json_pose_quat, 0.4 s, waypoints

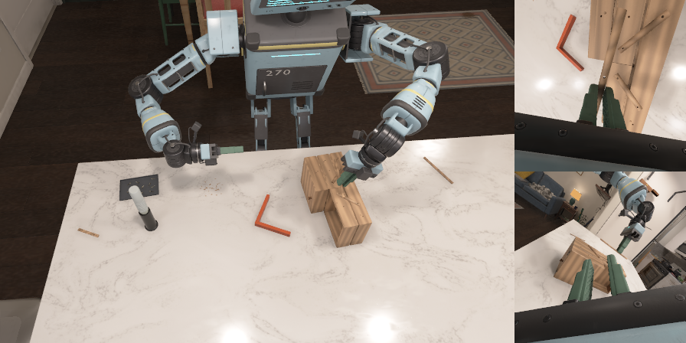R 460 -216 262, 0 100 0, 64 0 77, 22. L 592 101 229, -1 -41 -91, 2 91 -41, 9. Base. Camera 1225 -214 1166, -60 4 -80, 8 100 -1
{"right": {"position": [0.460, -0.216, 0.262], "rotation": [0.241, -0.240, -0.665, -0.665], "gripper": 0.022}, "left": {"position": [0.592, 0.101, 0.229], "rotation": [0.004, -0.013, -0.977, 0.212], "gripper": 0.009}, "base": [0.000, 0.000, 0.000]}

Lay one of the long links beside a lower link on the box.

{"right": {"rotation": [0.240, -0.241, -0.664, -0.666]}, "left": {"position": [0.630, 0.118, 0.221], "rotation": [0.016, 0.279, -0.957, 0.076], "gripper": 0.008}}
